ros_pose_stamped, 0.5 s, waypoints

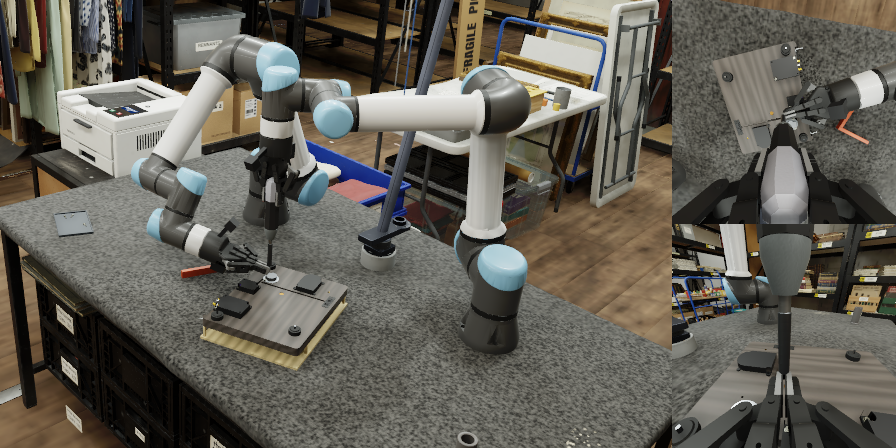R 421 -40 118, -48 85 -22, 87 50 1, 2. L 409 -23 320, 1 1 -100, 15 -99 0, 32. Camera 1482 1122 1032, -67 -59 -44, -69 72 9
right_pose: {position: {x: 0.4211, y: -0.0402, z: 0.1184}, orientation: {x: -0.387, y: -0.678, z: -0.318, w: 0.537}}
right_gripper: {position: 0.0020}
left_pose: {position: {x: 0.4088, y: -0.0226, z: 0.3205}, orientation: {x: -0.997, y: -0.077, z: -0.007, w: 0.002}}
left_gripper: {position: 0.0322}

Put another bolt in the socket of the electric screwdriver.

right_pose: {position: {x: 0.4210, y: -0.0400, z: 0.1189}, orientation: {x: -0.387, y: -0.678, z: -0.318, w: 0.538}}
right_gripper: {position: 0.0000}
left_pose: {position: {x: 0.4102, y: -0.0221, z: 0.3202}, orientation: {x: -0.999, y: -0.053, z: -0.004, w: -0.004}}
left_gripper: {position: 0.0224}
